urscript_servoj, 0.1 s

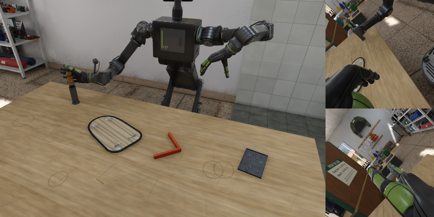R joints 26 32 -23 91 130 87 -13, 571 -479 189, 87 -50 0, -50 -87 0, 48, tips 69 88 87, 34 145 94, 6 156 99, -23 148 93, -49 123 82. L joints 135 71 -125 93 -41 84 109, 402 333 281, 0 0 -100, -1 100 0, 96, tips 15 12 123, 21 -106 124, 4 -106 125, -13 -107 122, -28 -104 102. Torso joints 363. Base. Camera 1439 482 728, -78 -32 -54, -38 93 0
servoj([0.4602, 0.5581, -0.4063, 1.5805, 2.2604, 1.5250, -0.2322]) # right
rq_move(127) # right
set_thumb([0.069, 0.088, 0.087]) # right
set_index([0.034, 0.145, 0.094]) # right
set_middle([0.006, 0.156, 0.099]) # right
set_ring([-0.023, 0.148, 0.093]) # right
set_little([-0.049, 0.123, 0.082]) # right
servoj([2.3475, 1.2305, -2.1830, 1.6215, -0.7171, 1.4702, 1.9108]) # left
rq_move(0) # left
set_thumb([0.015, 0.012, 0.123]) # left
set_index([0.021, -0.106, 0.124]) # left
set_middle([0.004, -0.106, 0.125]) # left
set_ring([-0.013, -0.107, 0.122]) # left
set_little([-0.028, -0.104, 0.102]) # left
set_torso([0.363])
set_base([0.000, 0.000, 0.0000])

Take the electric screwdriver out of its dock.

servoj([0.4720, 0.5515, -0.4087, 1.5598, 2.2589, 1.5147, -0.2273]) # right
set_index([0.034, 0.146, 0.093]) # right
set_middle([0.006, 0.157, 0.098]) # right
set_ring([-0.023, 0.147, 0.094]) # right
set_little([-0.049, 0.124, 0.082]) # right
set_base([0.000, 0.000, -0.0001])
